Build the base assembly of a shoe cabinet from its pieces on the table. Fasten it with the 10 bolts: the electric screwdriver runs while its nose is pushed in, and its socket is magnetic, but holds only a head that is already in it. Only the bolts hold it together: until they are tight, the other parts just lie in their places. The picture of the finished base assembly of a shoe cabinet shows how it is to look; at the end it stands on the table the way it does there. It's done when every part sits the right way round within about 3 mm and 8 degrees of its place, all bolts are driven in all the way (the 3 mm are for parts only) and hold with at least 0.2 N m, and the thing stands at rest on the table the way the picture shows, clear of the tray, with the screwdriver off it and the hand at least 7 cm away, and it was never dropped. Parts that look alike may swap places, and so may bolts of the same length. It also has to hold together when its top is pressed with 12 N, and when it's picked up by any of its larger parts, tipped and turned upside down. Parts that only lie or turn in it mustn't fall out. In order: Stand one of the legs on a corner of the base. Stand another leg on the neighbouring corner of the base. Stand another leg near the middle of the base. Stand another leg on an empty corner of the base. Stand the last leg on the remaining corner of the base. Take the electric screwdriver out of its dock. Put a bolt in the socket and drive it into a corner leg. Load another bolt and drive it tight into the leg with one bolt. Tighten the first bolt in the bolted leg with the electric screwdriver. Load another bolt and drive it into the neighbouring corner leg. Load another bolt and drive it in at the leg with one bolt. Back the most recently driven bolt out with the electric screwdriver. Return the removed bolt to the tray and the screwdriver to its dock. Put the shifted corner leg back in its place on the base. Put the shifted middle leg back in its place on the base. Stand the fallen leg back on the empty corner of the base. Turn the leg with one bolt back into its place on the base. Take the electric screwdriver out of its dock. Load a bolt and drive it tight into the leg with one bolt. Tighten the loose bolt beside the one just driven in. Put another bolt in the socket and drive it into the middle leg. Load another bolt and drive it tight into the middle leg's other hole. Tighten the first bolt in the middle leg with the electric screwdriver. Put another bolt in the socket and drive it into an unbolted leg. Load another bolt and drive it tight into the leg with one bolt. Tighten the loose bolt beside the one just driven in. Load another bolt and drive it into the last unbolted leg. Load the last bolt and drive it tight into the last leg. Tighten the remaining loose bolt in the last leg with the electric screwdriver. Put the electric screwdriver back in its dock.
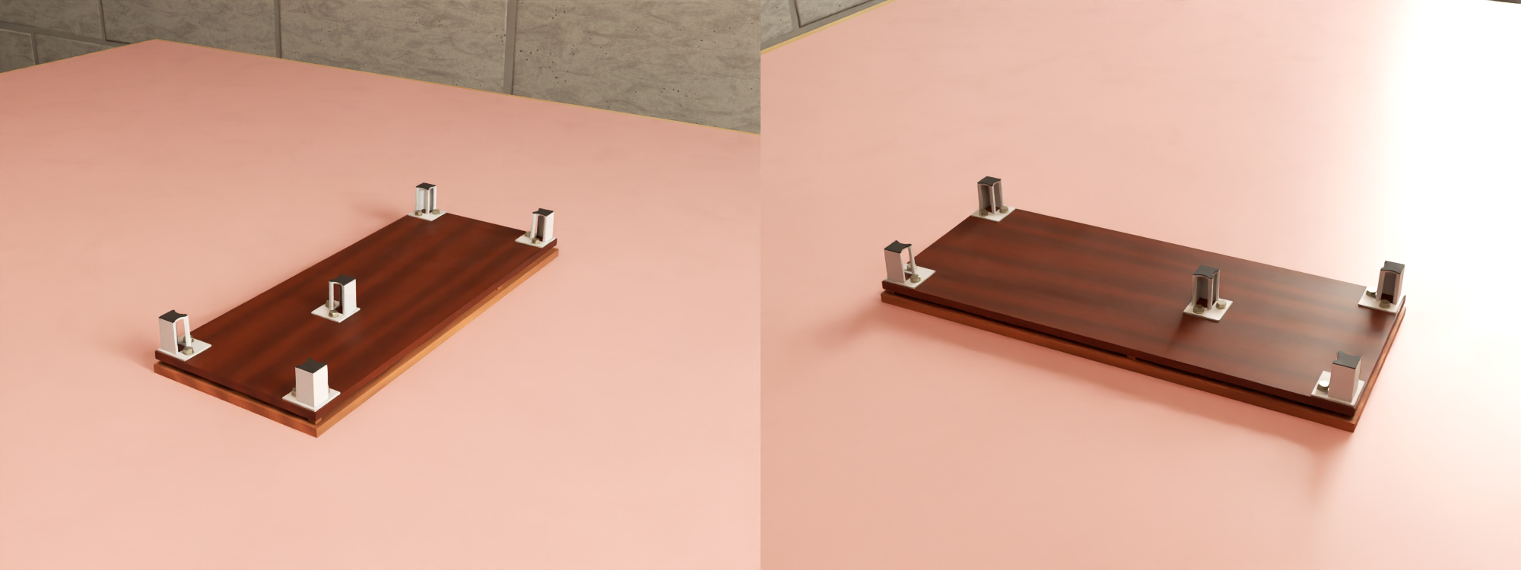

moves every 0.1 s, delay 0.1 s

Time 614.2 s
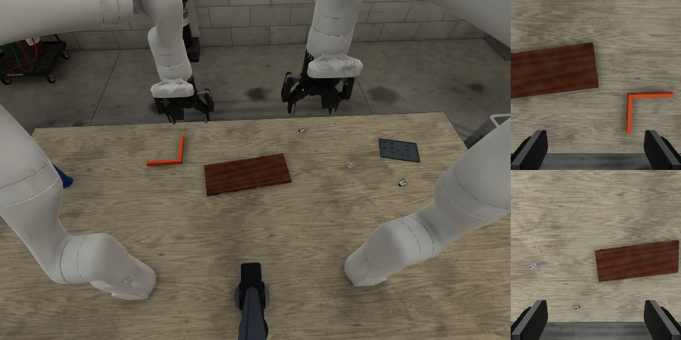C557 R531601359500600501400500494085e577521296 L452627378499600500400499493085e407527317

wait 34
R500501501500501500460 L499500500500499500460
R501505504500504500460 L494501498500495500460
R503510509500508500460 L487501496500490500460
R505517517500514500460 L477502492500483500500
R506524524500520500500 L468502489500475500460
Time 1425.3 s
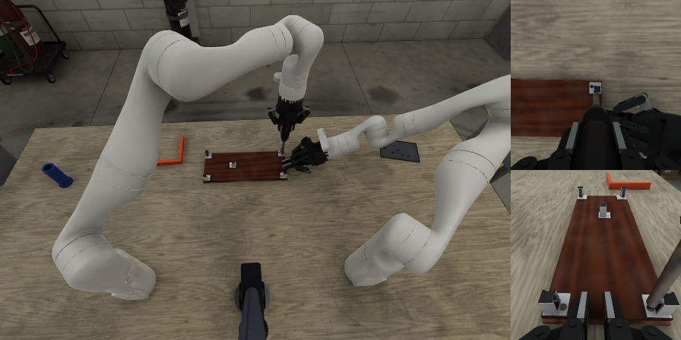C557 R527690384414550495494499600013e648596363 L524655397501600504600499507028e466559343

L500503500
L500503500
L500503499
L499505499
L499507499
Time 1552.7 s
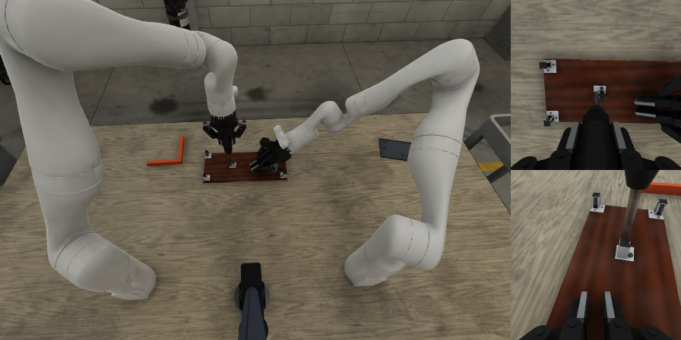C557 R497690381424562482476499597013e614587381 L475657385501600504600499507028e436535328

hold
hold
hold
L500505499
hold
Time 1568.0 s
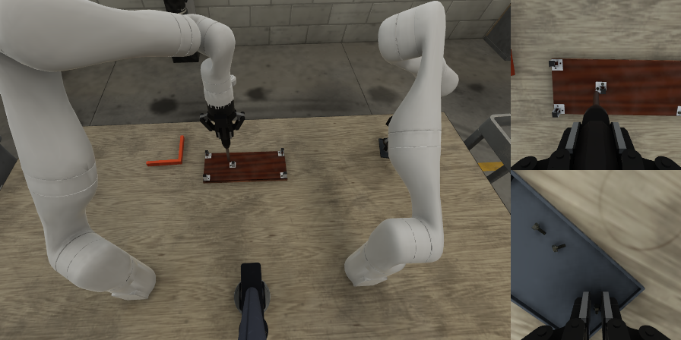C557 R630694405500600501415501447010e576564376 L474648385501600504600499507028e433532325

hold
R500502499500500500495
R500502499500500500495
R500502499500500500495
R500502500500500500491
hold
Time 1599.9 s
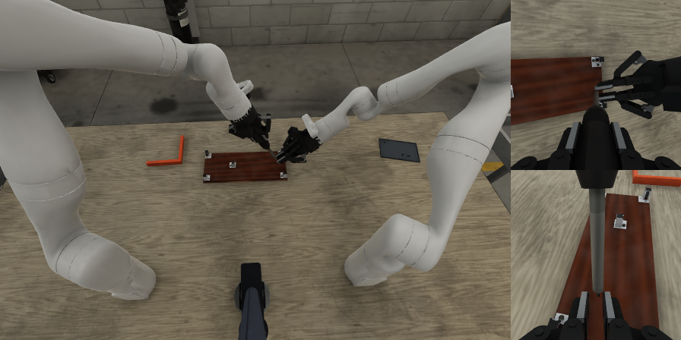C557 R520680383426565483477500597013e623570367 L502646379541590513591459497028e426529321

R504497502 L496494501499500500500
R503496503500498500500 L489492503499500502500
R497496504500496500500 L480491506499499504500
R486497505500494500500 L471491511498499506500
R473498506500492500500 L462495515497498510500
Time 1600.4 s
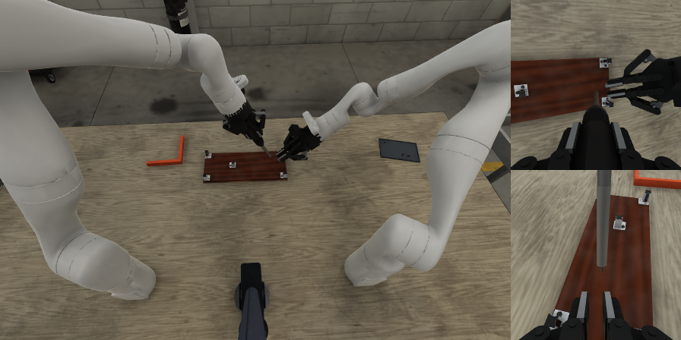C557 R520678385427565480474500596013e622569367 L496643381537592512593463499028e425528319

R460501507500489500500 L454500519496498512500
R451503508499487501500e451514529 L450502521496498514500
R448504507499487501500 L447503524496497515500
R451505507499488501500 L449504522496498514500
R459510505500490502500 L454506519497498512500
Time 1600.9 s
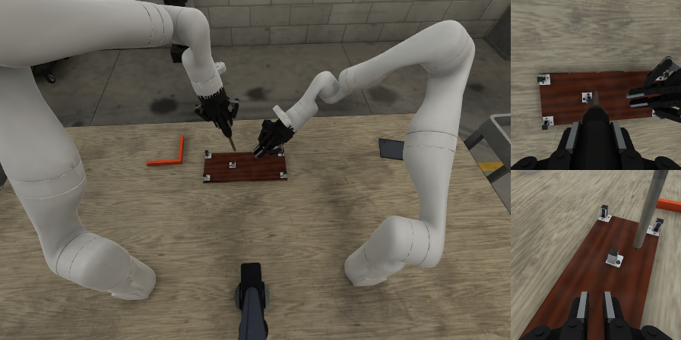C557 R497679389432564465454500589013e601575379 L471643392514599507599485504028e425530323

R469514504500493502500 L462507514498498510500
R480517503500496501500 L474509510499499508500
R489518501500498501500 L484510506499499505500
R497517501 L493509503
R499512500500500500500 L498506501
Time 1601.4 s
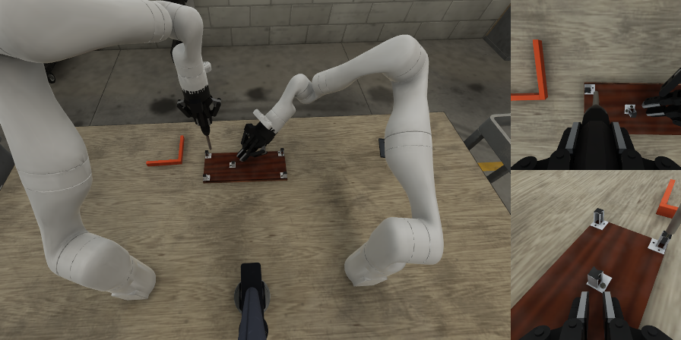C557 R485688390434562457445500584013e587589389 L455647398501600504600499507028e427533330

R499506500
R500504499
L500499499
hold
hold
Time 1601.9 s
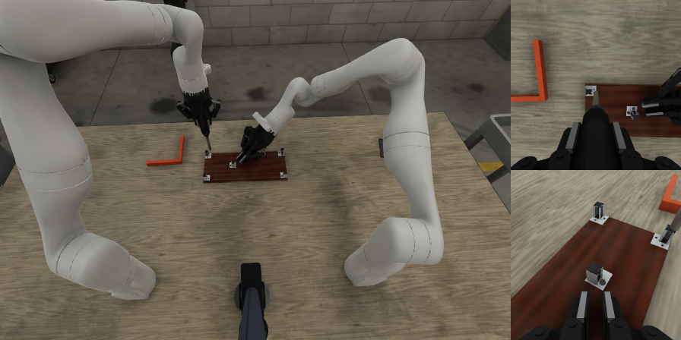C557 R485690390434562457445500584013e587590389 L455648398501600504600499507028e427534330

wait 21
L500500500
L500501500
L499504499
L499506499
L498507500
L498508501
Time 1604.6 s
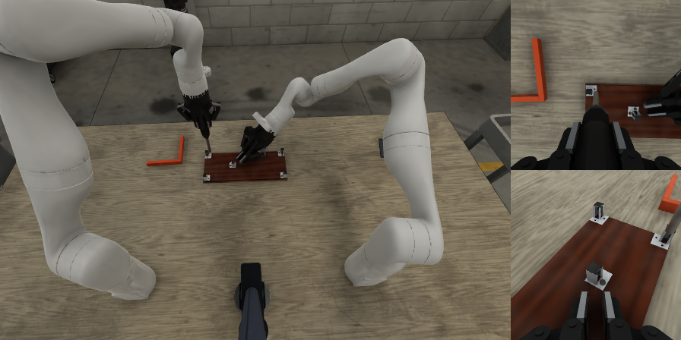C557 R485690390434562457445500584013e587590389 L455651398501600504600499507028e427534331

L498508500
L499506500
L499503500
hold
L500501500
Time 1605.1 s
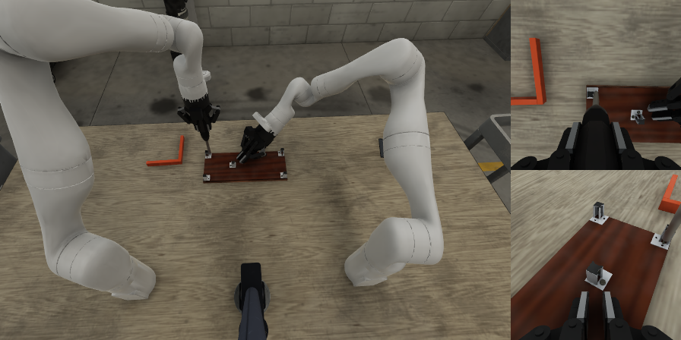C557 R485690390434562457445500584013e587590389 L454654397501600504600499507028e427535332

hold
L501501500
L500501500
L500501500
L499500501
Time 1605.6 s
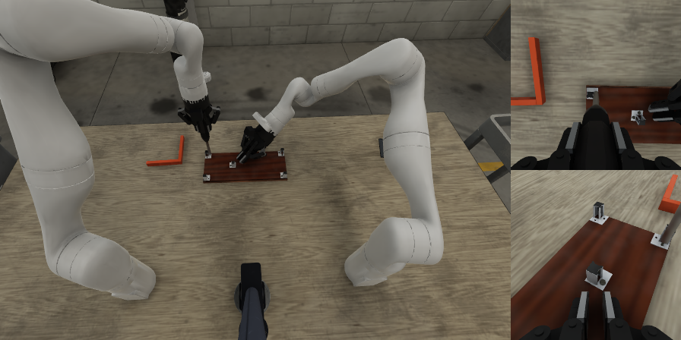C557 R485690390434562457445500584013e587590389 L454655398501600504600499507028e427535333

L498500501
hold
L499499499
hold
L501499499
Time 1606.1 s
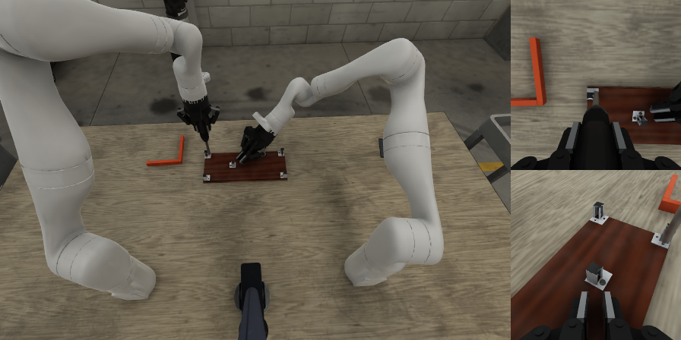C557 R485690390434562457445500584013e587590389 L454655398501600504600499507028e427535333

L501499500
hold
L500500501
hold
L500501500
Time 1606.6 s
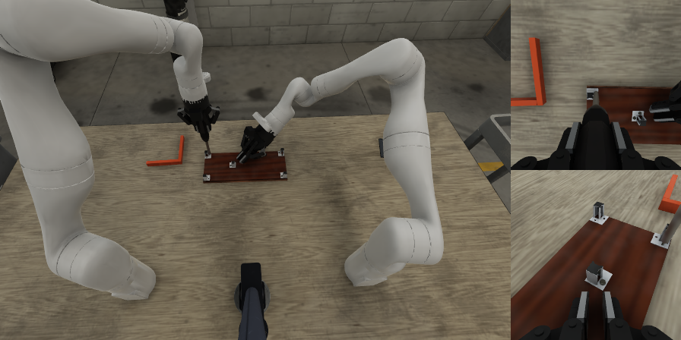C557 R485690390434562457445500584013e587590389 L454655398501600504600499507028e427535333

hold
hold
L500500500
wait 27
L501499499
L501500499
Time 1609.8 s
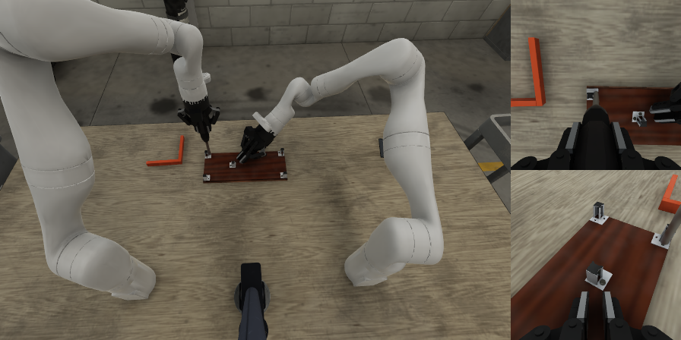C557 R485690390434562457445500584013e587590389 L454656398501600504600499507028e427535333

L500502499
L499505498
L498505498
L499506498
L499505499
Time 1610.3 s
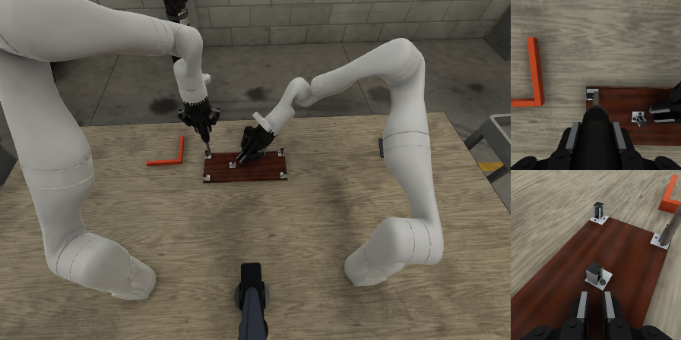C557 R485690390434562457445500584013e587590389 L454656397501600505600499507028e427535332

hold
hold
L499505498
hold
hold
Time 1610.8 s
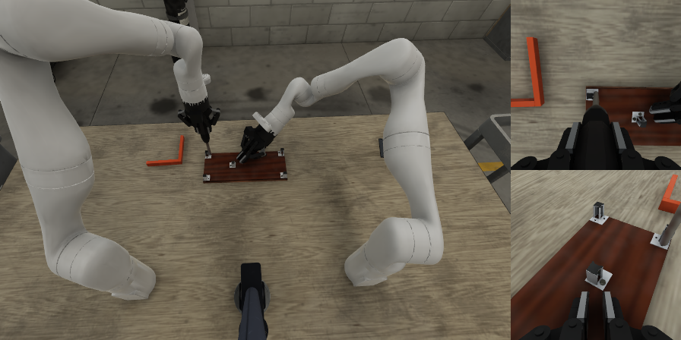C557 R485690390434562457445500584013e587590389 L454657397501600505600499507028e427535332

hold
L500505499
hold
hold
L499505499
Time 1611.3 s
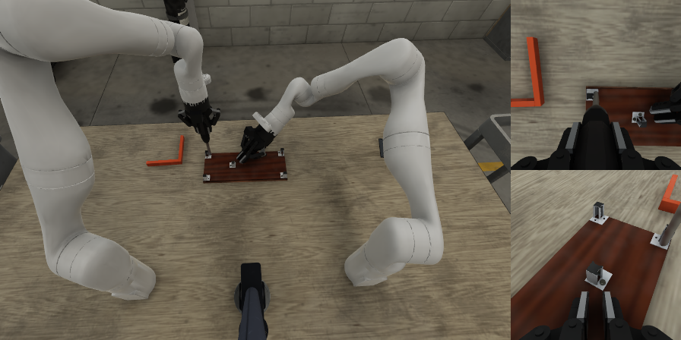C557 R485690390434562457445500584013e587590389 L454657397501600505600499507028e427535333

hold
hold
L499503499
L500500500
L500499500
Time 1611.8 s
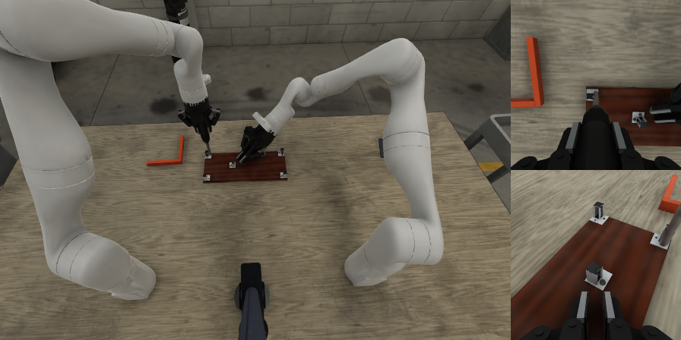C557 R485690390434562457445500584013e587590389 L454657397501600505600499507028e427535333

L500500500
hold
hold
hold
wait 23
L500499500
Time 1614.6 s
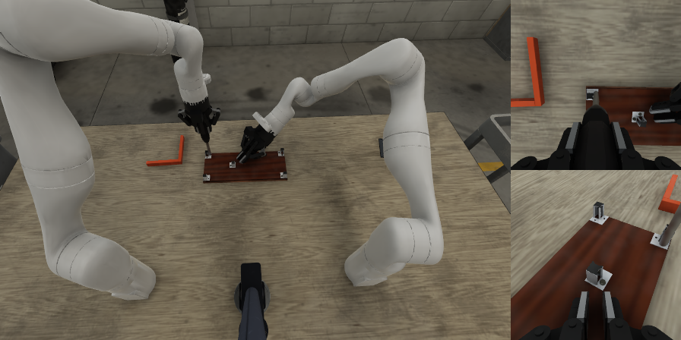C557 R485690390434562457445500584013e587590389 L454656397501600504600499507028e427535333

L500498500
L500496500
L501494500
L502490500
L503487500
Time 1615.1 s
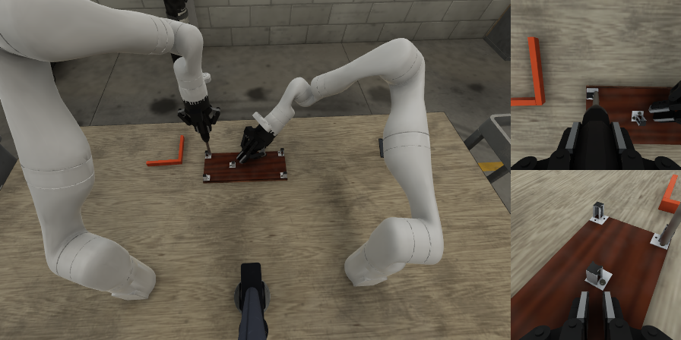C557 R485690390434562457445500584013e587590389 L454654397501600504600499507028e427535332

R501500501 L502487501
R502497501 L502487501
R505490503 L501490500
R508483505 L500492500
R515481507500501499500 L500495501
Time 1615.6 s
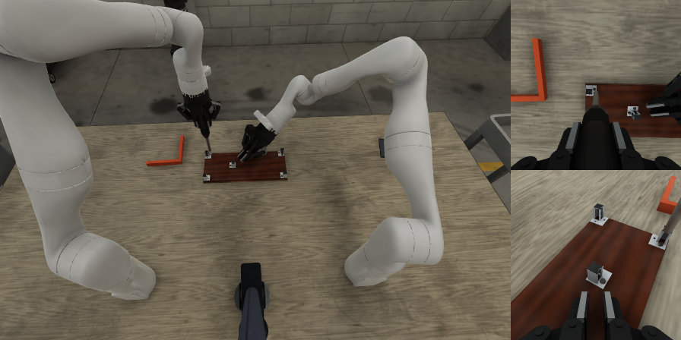C557 R486687391434562457445500584013e587588388 L455649397501600504600499507028e427534330

R522483507499502497503
R532487509498504494500 L500499500
R540491507496506491500
R549497506495509488500
R554500503495510487500
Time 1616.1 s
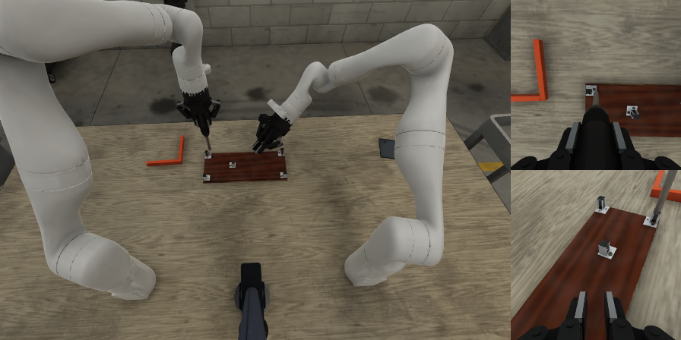C557 R502680395438567460452508588016e593578383 L455648398501600504600499507028e427534330

R556502501495511486500e510472480
R556501502496512485500
R555500502496512485500
R556501501496513486500
R556501502497513486500
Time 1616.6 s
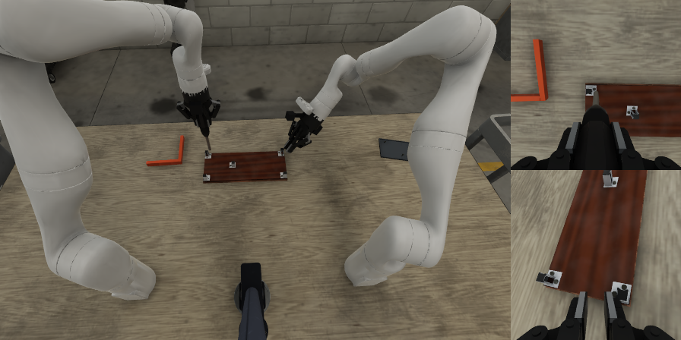C557 R532681396449579466477525594016e599564373 L455648398501600504600499507028e427534330

R556500503498513486500
R556499503498514487500
R557500503498514487500
R556501502498514487500
R556500502499514487500
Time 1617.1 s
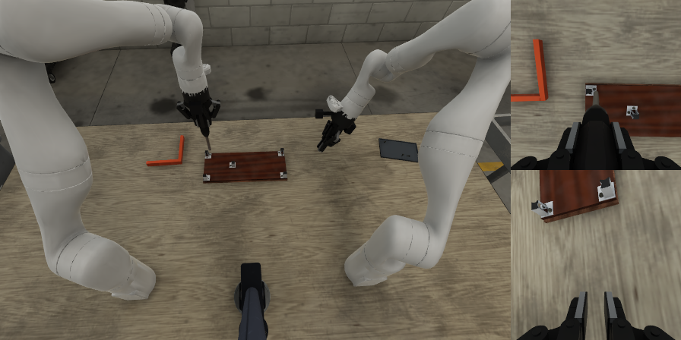C557 R565681397462589475512531594016e603553362 L455648398501600504600499507028e427534330

R557499503500515488500
R555498503500515488500
R556499502500516488500e498491490
R554499502501516489500
R555499502502516489500
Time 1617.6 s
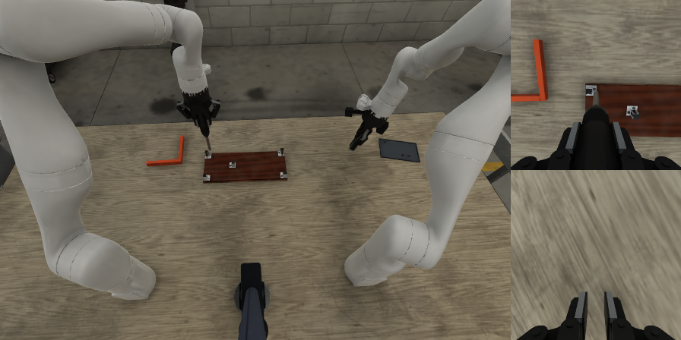C557 R593681398475595483542526587016e604549356 L455648398501600504600499507028e427533330

R556500502502516489500
R556500503502516489500
R555499503503516490500
R555499503504516490500
R555500502504515491500
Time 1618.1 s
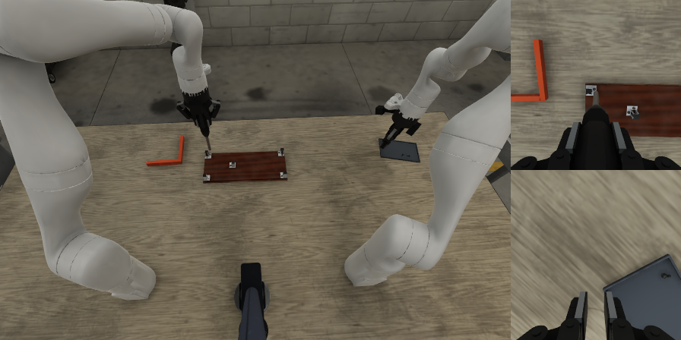C557 R626680399491599494572511568016e607546352 L455648398501600504600499507028e427533330

R545505502503513493500
R537511501503511494500
R522516500502507496500
R513518499501504497500
R504517500
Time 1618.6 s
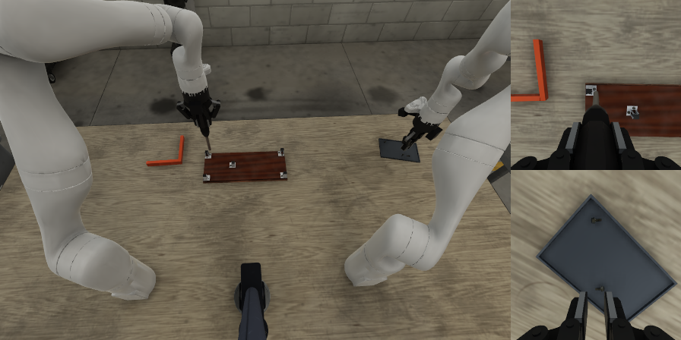C557 R642685400499600499583502555016e611549353 L455648398501600504600499507028e427533330

R501513500
R500506501
hold
hold
hold
hold
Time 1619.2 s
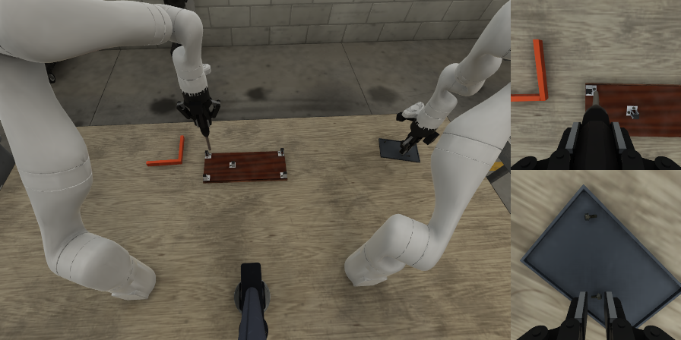C557 R643690400500600499583501555016e613552356 L455648398501600504600499507028e427534330

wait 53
R500501500
R500502500
R500504500
R500506500
R499507500
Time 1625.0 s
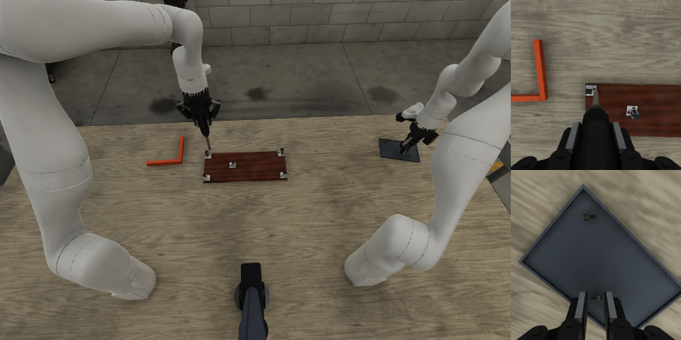C557 R643691400500600499583501555016e613552356 L455648398501600504600499507028e427534330

R499508500
R500507501501500500500
R500506501
R500503500
hold
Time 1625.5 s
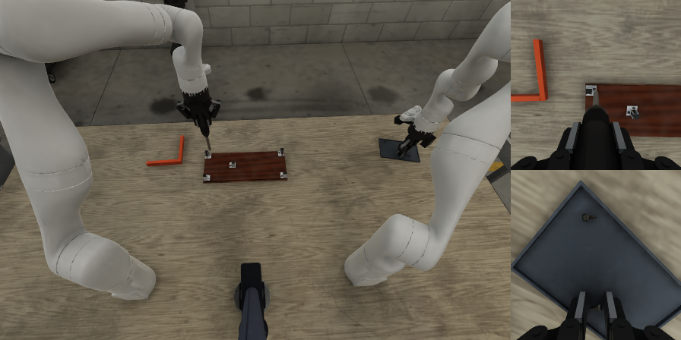C557 R643694400500600499584500555016e614554357 L455648398501600504600499507028e427533330

R499502500500500500492
hold
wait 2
R500499500
hold
R500502501
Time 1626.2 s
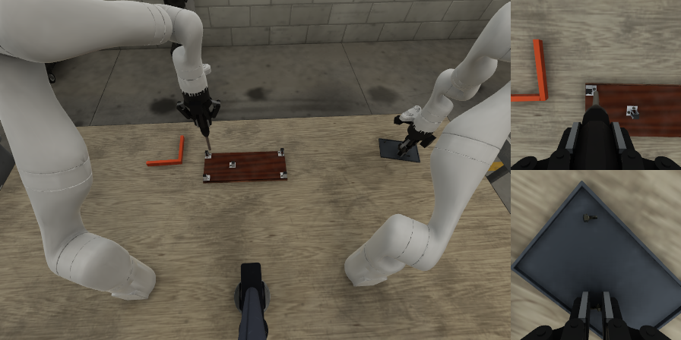C557 R643694400500600499584501555011e614554357 L455648398501600504600499507028e427534330

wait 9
R500501501
R500500502
R500500505
R499500507
R499500508
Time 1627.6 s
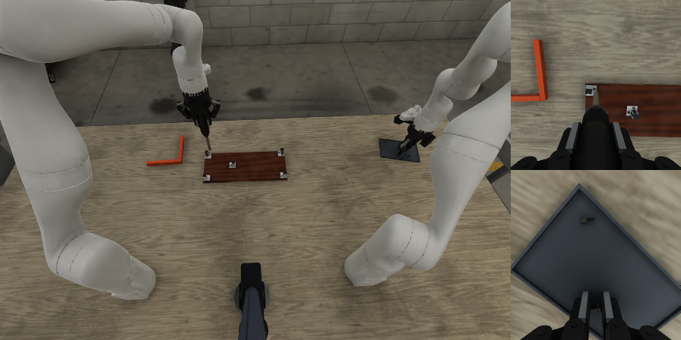C557 R643694401500600499584501555011e614554358 L455648398501600504600499507028e427534330

R500501507
R500501504
R500501503500500500505
hold
hold
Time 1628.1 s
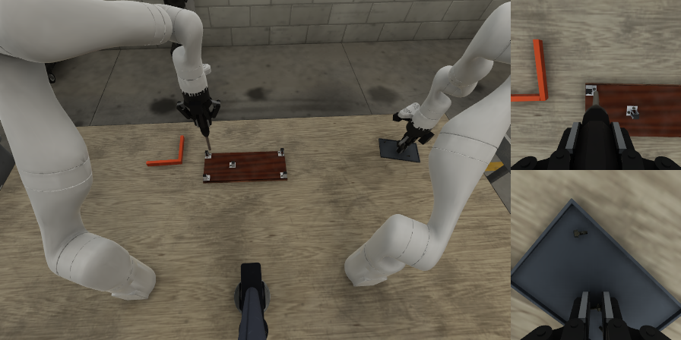C557 R643694404500600499584501555011e614555359 L455648398501600504600499507028e427534330

hold
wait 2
R500500499
R500499499
R500497499500503500500
R501494500500508500500
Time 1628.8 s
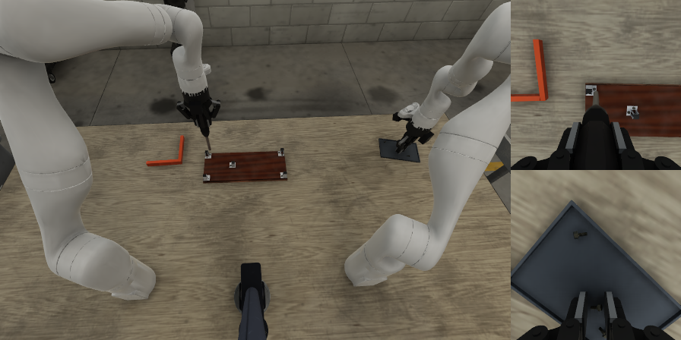C557 R643694404500600499584501555016e614555359 L455648398501600504600499507028e427534330

R500494500500514500500e490497502
R499495499500521500500
R498497498500526500500
R500498498500529499500
R499499498500530500500
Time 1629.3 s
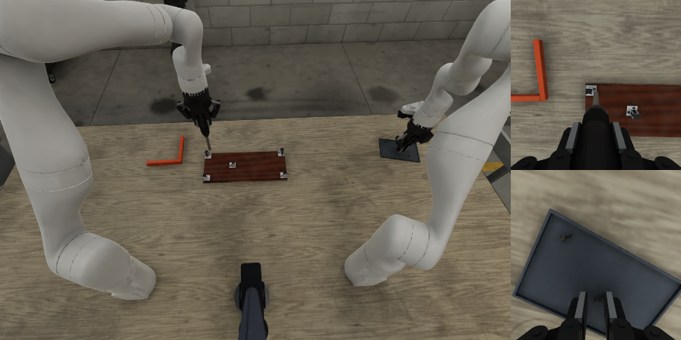C557 R643691403499600499596501527016e609554360 L455648398501600504600499507028e427534330

R499499498500531500500
R500499498500531500500
R498499498500530500500
R500500497500531500500
R499499498500531500500
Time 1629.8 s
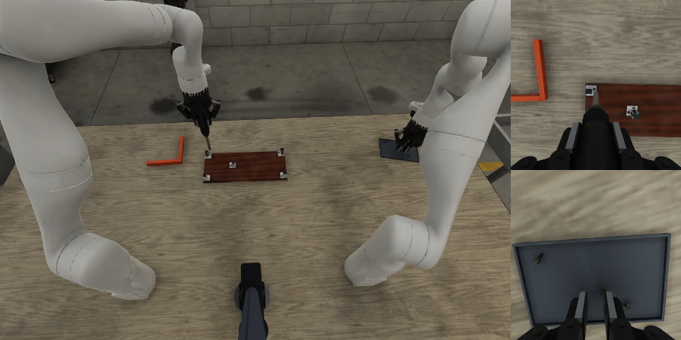C557 R642691402499600500594501465016e602554363 L455648398501600504600499507028e427534330

R500499498500528500500
R499499499500524500500
R501499498499520500493
R499500499500514500500
R500500499500507499500
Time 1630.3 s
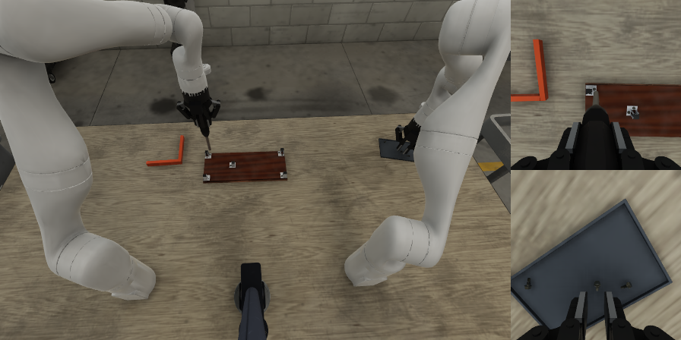C557 R642690401499600500570501429016e598555365 L455648398501600504600499507028e427534330

hold
R500499501500500500500
hold
hold
hold
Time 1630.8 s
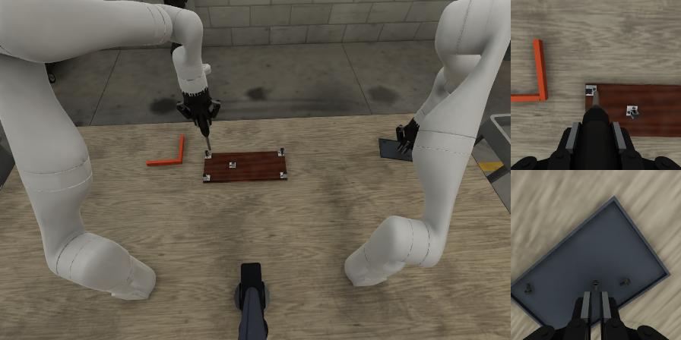C557 R642690401499600500566501424008e597555366 L455648398501600504600499507028e427534330

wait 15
R500502499500498500500
R500504499500496500500
R500507499500494500500
R499509499500493500500
R500508498500495500500
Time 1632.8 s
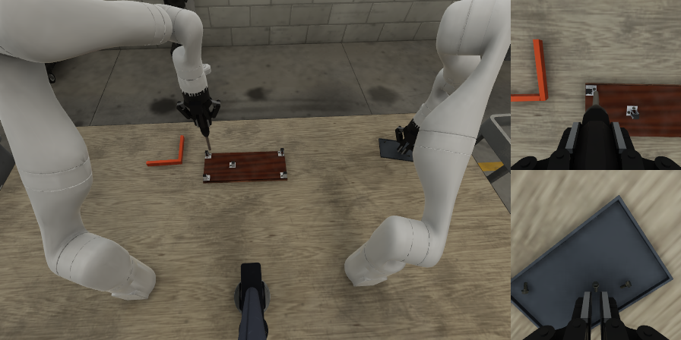C557 R642692401499600500571501429008e599556366 L455648398501600504600499507028e427533330

R501506499
hold
hold
R500502500500500500495
hold
hold
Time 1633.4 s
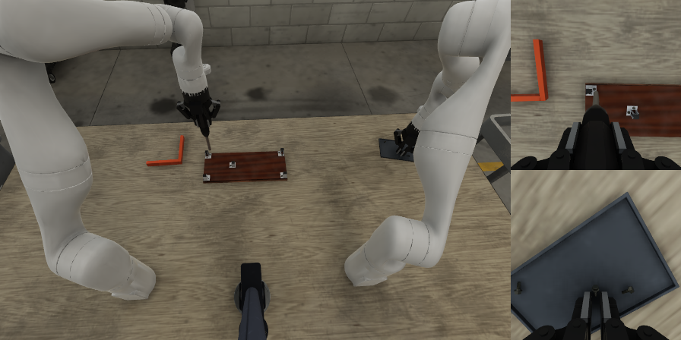C557 R642694400499600500573501431008e599557366 L455648398501600504600499507028e427533330

R500502500500500500495
R500500500
hold
hold
R500502501
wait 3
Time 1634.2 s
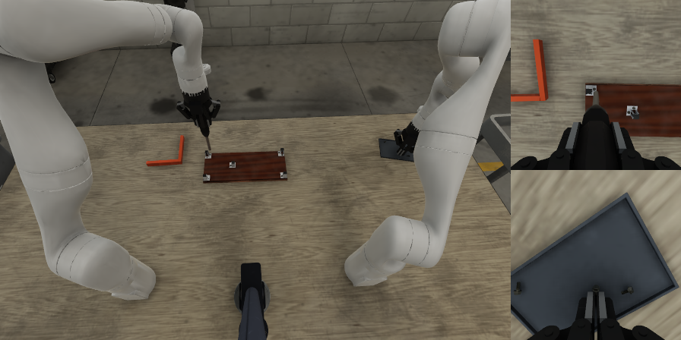C557 R642694400499600500573501431002e600557366 L455648398501600504600499507028e427534330

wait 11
R500500500 L503498498500502499500
R500498500 L509495495501504497500
R499492500500499500500e494497499 L519491491502508495500
R498486500500498500500 L528486487503511492500
R490483500499494502500 L537482482504515489500
